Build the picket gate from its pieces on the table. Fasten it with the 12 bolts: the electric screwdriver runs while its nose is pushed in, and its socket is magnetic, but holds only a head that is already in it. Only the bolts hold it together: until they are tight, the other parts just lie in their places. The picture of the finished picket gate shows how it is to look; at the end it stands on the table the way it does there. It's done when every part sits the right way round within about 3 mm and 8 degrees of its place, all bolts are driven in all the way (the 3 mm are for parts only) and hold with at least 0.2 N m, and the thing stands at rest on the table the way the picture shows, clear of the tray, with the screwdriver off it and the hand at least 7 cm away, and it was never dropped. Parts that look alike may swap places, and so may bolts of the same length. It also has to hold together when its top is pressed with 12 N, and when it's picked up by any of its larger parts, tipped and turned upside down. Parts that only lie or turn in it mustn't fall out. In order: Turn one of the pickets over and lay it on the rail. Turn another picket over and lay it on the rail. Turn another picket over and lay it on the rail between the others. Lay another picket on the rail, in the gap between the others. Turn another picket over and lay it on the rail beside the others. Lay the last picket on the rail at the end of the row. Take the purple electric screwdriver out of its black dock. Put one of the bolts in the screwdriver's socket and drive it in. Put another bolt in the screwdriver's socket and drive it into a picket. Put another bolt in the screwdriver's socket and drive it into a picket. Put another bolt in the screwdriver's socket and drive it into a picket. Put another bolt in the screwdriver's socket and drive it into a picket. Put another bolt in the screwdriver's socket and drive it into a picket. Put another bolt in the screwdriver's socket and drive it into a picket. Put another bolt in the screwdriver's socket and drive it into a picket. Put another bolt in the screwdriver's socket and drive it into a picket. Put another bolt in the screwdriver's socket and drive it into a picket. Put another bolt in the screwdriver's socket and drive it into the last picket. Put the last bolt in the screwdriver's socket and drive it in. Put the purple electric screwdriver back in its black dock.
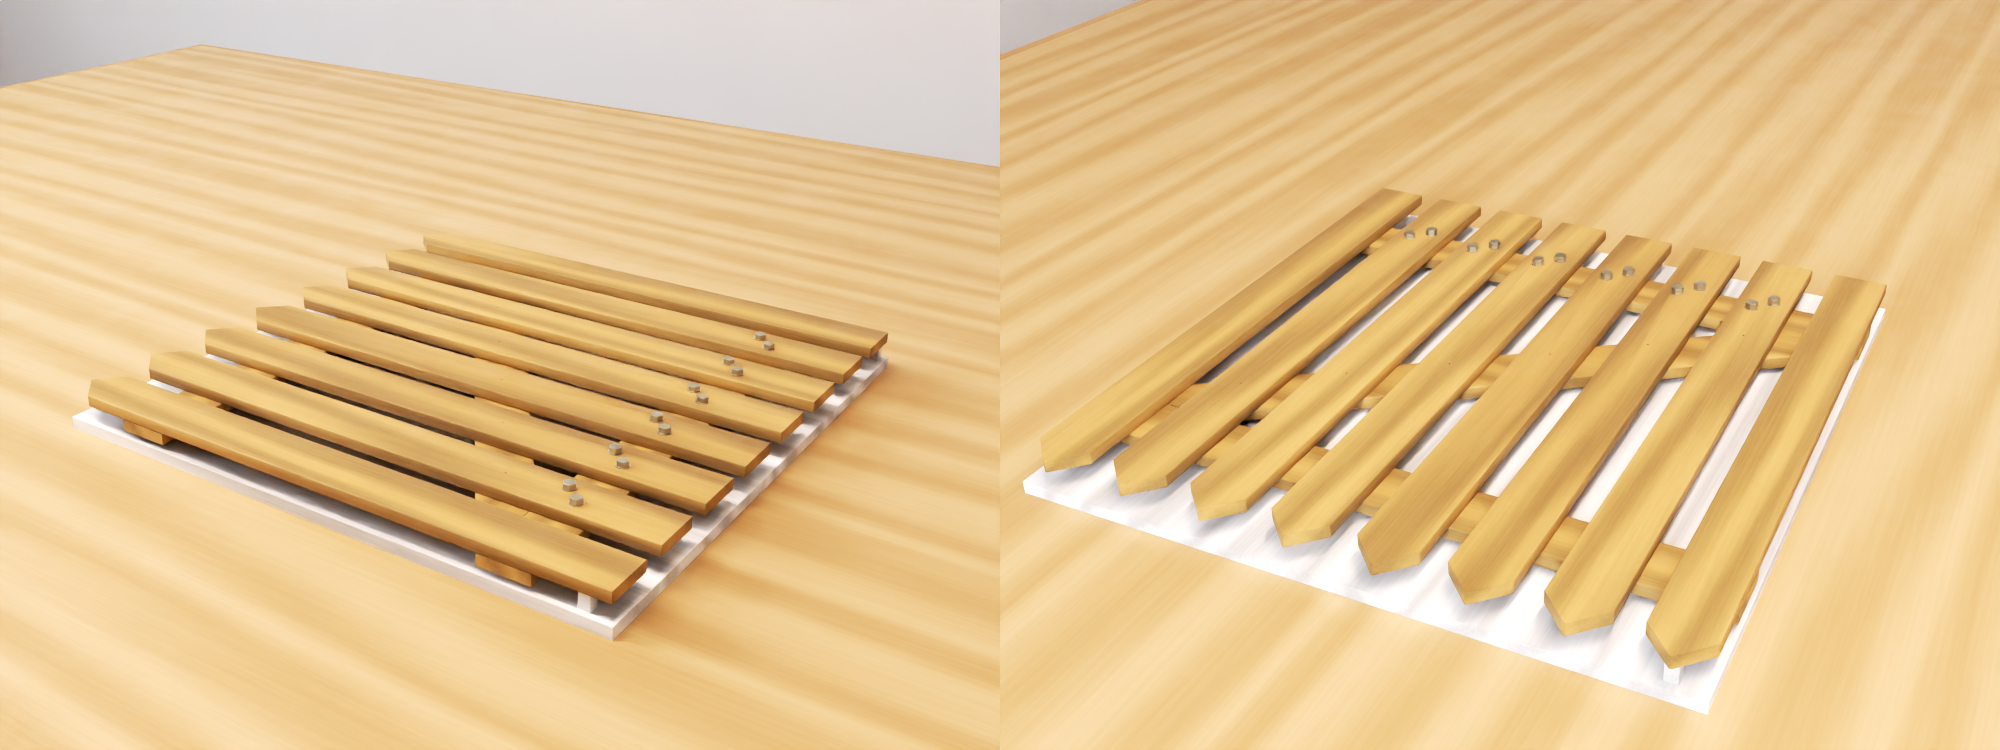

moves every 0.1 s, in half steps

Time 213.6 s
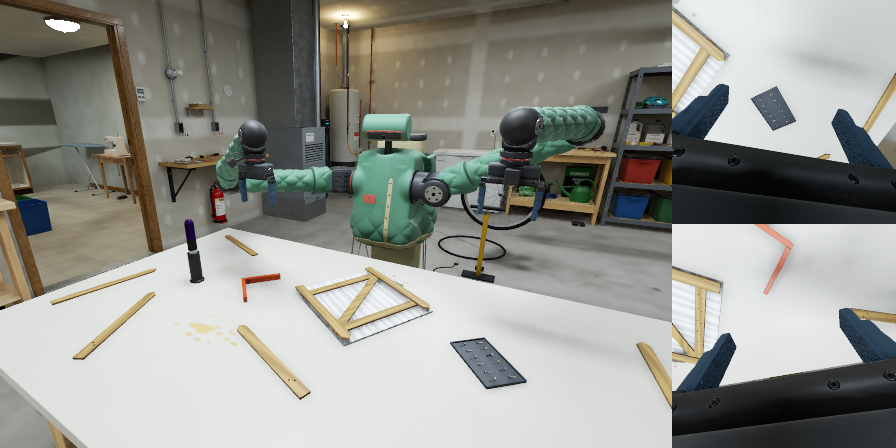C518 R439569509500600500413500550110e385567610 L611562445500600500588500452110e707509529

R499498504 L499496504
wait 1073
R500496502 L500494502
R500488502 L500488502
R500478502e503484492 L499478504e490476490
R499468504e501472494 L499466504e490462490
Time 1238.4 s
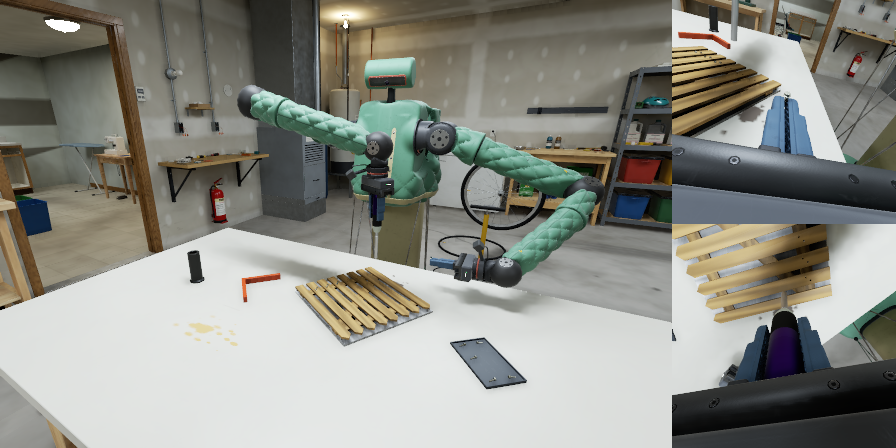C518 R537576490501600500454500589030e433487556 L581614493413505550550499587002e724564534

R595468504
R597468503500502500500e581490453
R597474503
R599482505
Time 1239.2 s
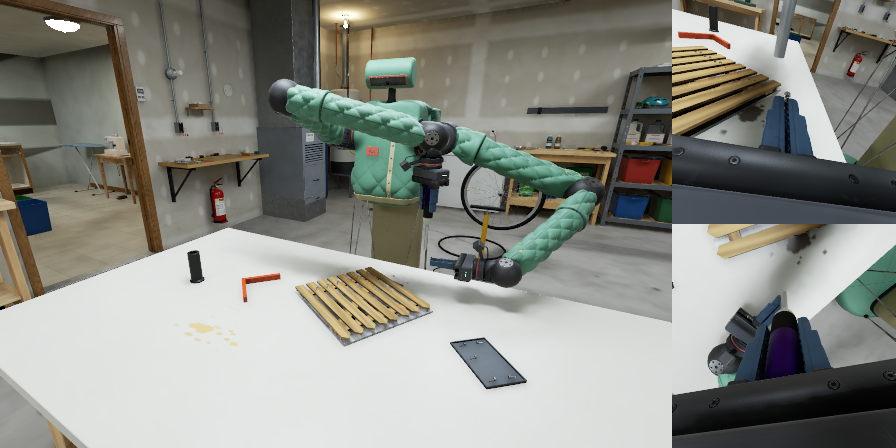C518 R574571491501600501455500589030e462485541 L581614493413505550550499587002e724564534

R522508504498500500500e531510485
R510506504
hold
R499498504
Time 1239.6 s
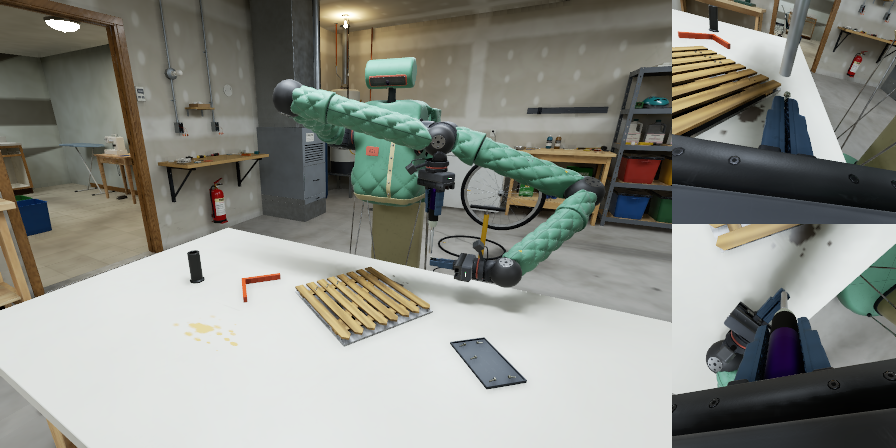C518 R579573491501600500455500589030e465485539 L581614493413505550550499587002e724564534

hold
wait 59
R501498504
R505504507
R507508507
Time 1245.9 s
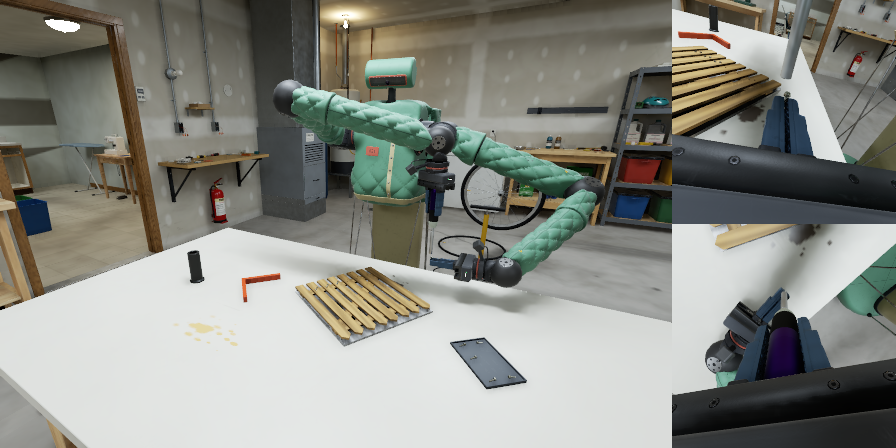C518 R579574491501600500455500589030e465486539 L581614493413505550550499587002e724564534

R507510507
R505508505
R503508505
R499506504
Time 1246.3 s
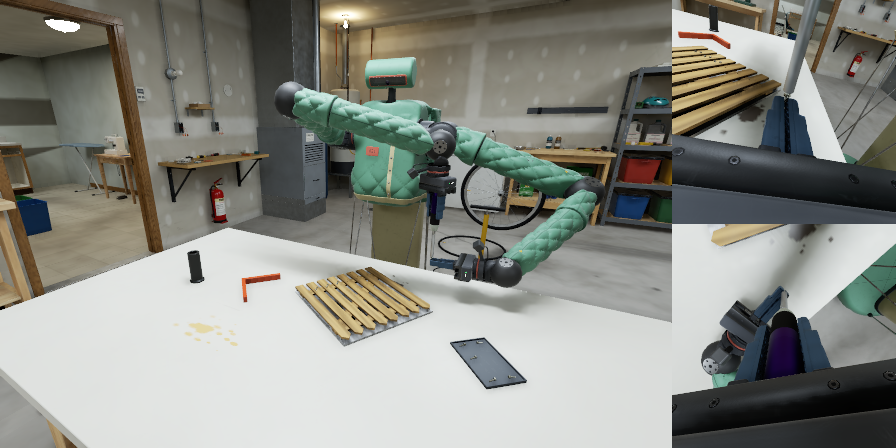C518 R580577492501600500455500589030e466487538 L581614493413505550550499587002e724564534

R499504504
R499506504
R499508504
R500508502
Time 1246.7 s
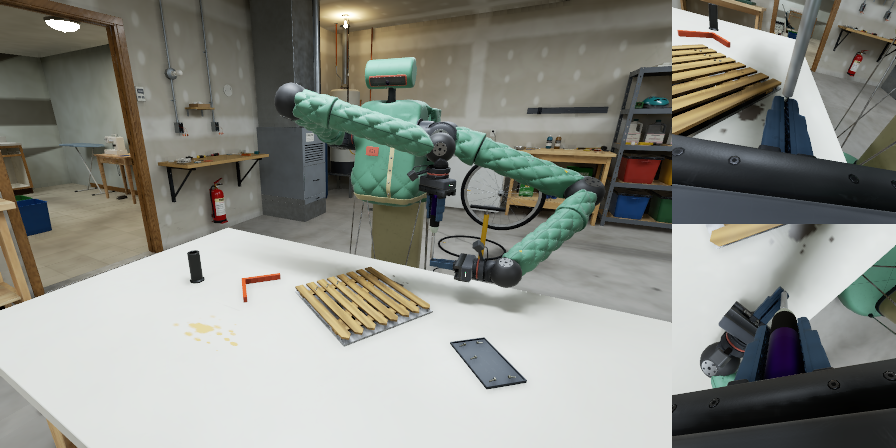C518 R580578492501600500455500589030e467488538 L581614493413506550550499587002e724564534

R500508502
hold
hold
hold
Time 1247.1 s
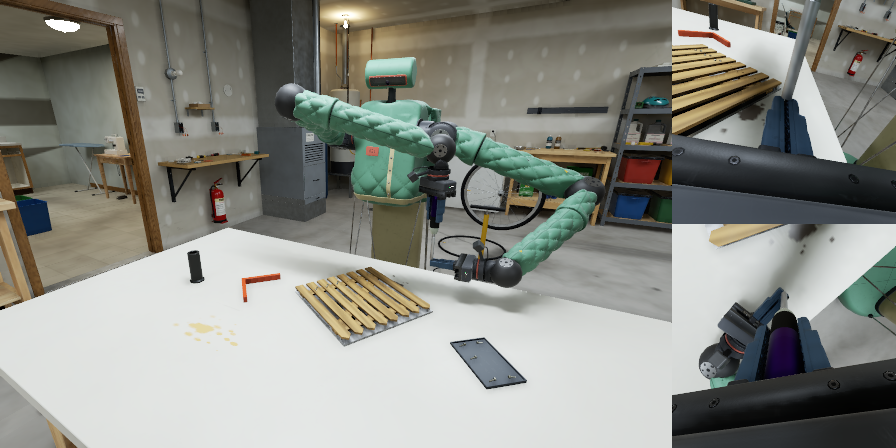C518 R580579492501600500455500589030e467489538 L581614493413506549550499587002e724564534

hold
hold
hold
hold
hold
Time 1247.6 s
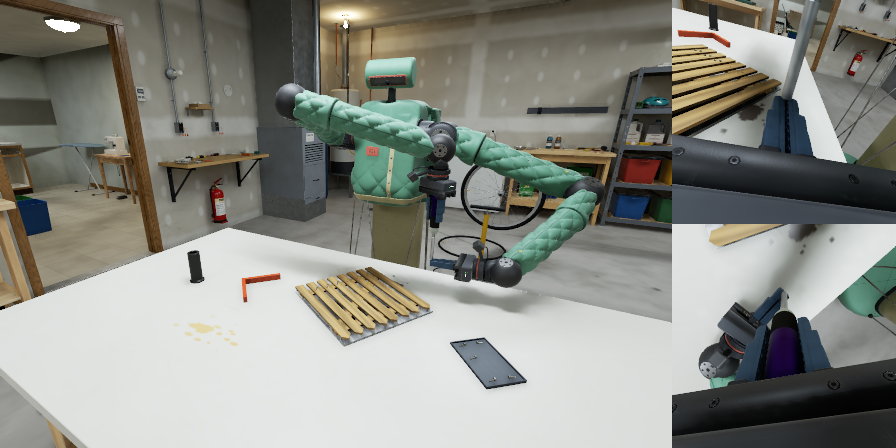C518 R580579492501600500455500589030e467489538 L581614493413506550550499587002e724564534

hold
hold
hold
L499494504500500500506
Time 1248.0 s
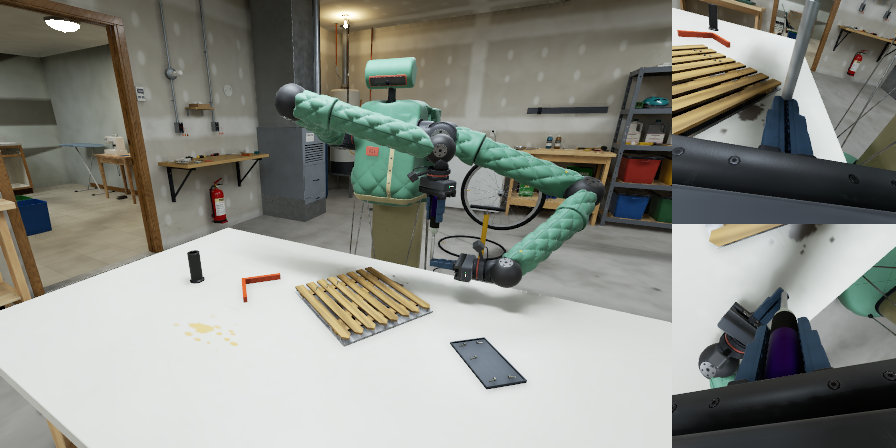C518 R580579492501600500455500589030e467489538 L581614493413506550550499587002e724564534

hold
hold
hold
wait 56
L500494502502500502514
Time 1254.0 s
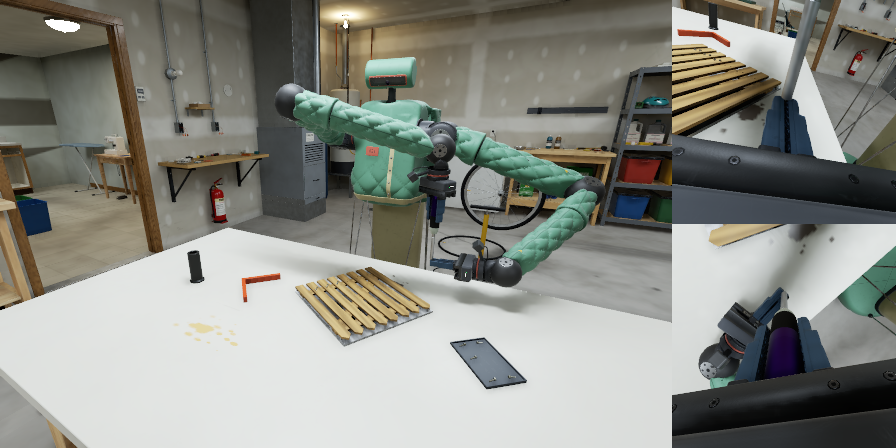C518 R580579492501600500455500589030e467489538 L581614493413506550550499587002e724564534

L500494502502500502507
hold
L499496504500500500496
hold
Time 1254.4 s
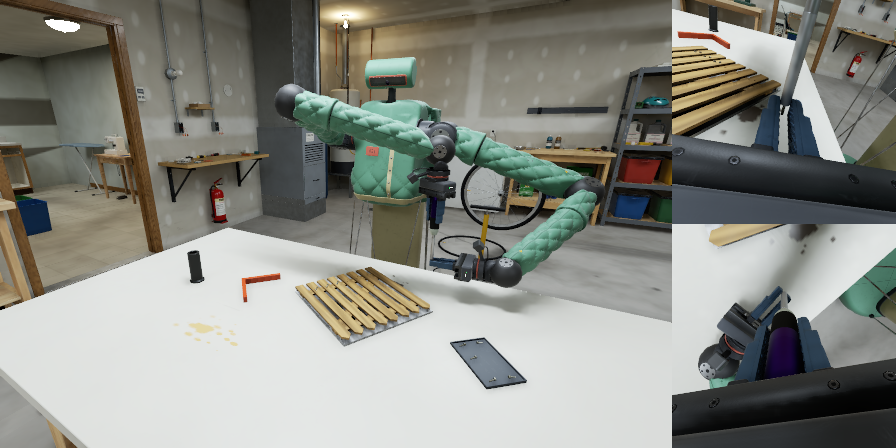C518 R580580492501600500455500589030e467489538 L581614493413505550550498587010e724564534

R499496504 L500498502500500500497
hold
R499492504
R499484504 L502496502498500500507
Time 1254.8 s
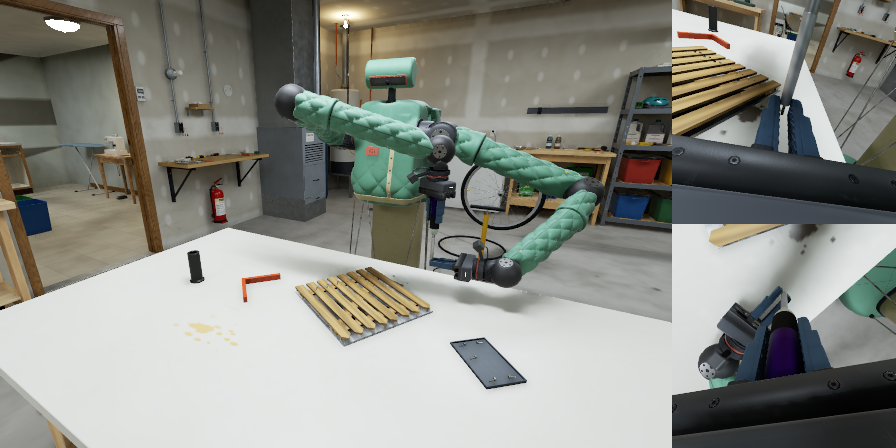C518 R580580492501600500455501589030e467489538 L581614493413505550550499587010e724564534

R499476504 L504496501
R497468504 L509498497
R491464503 L514498492503498496500
R482464501 L517496485508498491500
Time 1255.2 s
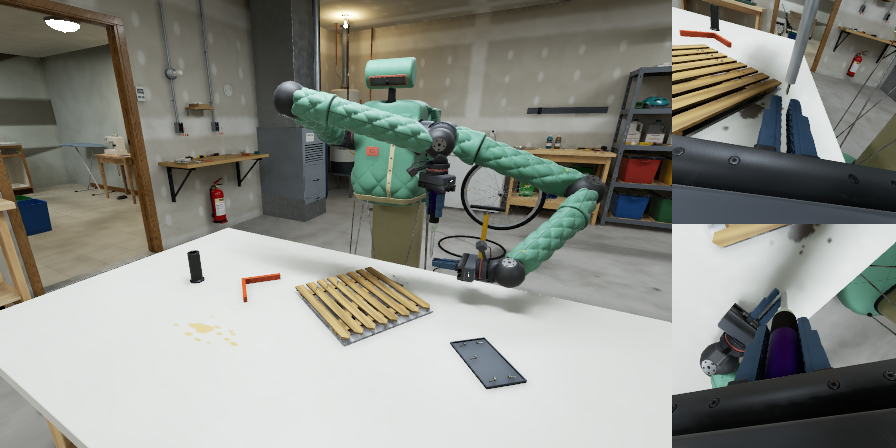C518 R579574492501600500455500589030e466487539 L583614491413506549549497587007e724563534

R461470501 L515494472518496479500
R438476503 L509492463528494466500
R416486504e443498525 L502490452539490452500
R402494503 L497490447547486441500
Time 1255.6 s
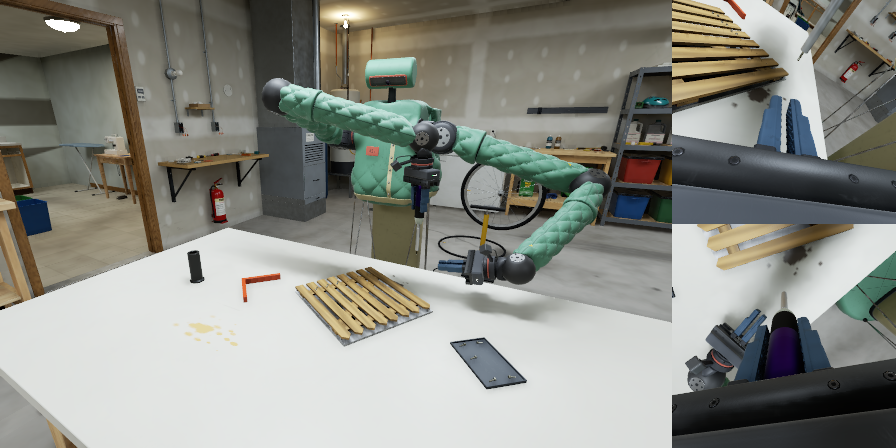C518 R568571491501600500455501590030e455484544 L585613483414516548542469586007e724557530

R398504503 L494490444550482436500
R396510502 L494492442552476434500
R398518503 L494494440552470434500
R400522501e440520532 L495494438550466436500
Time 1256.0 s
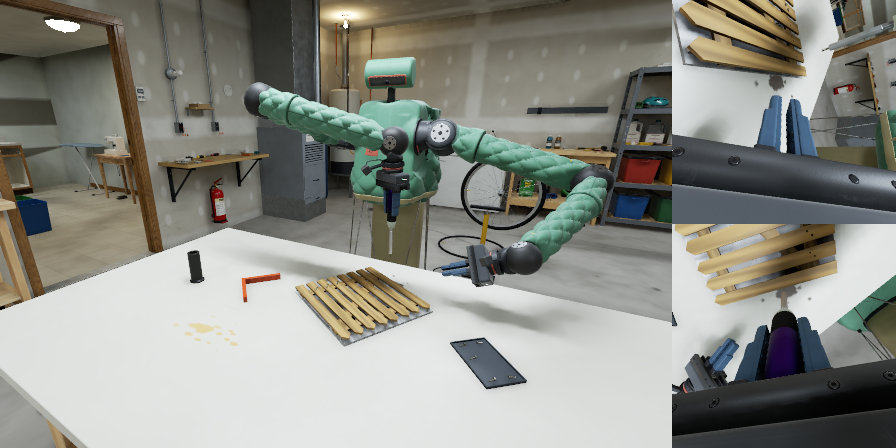C518 R543575491501600500455501589030e438486552 L583612468421542544496424565007e721553524

R398528501 L495496438550460436500
R402532501 L496498440545458439500
R402540503 L496502440543452439500
R404542502e452534532 L495502438541448438500
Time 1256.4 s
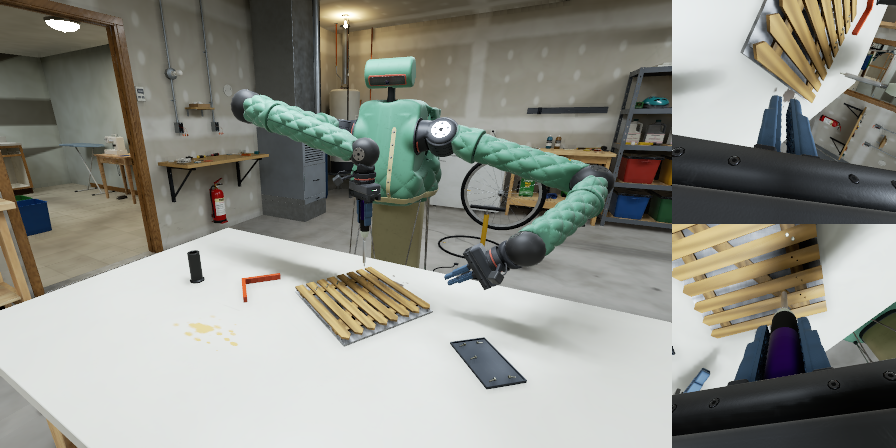C518 R523583491501600500455500589030e424491561 L582613455431562537445421529007e715552517

R418544502 L497504437541444440500
R437540503 L497506437536440443503
R461532505 L497508437532438445500
R481522503 L497508438530436446500
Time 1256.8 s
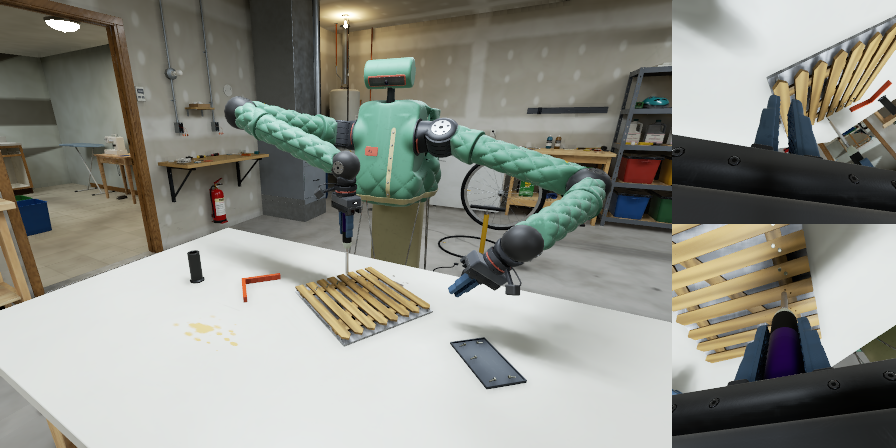C518 R511591491501600500455500589030e416496567 L582615440446579529416450479010e707553509

R493510503 L497508438527434450500
R497504504 L498510439523430451500
L496514440518428452500
L496514440514426456500
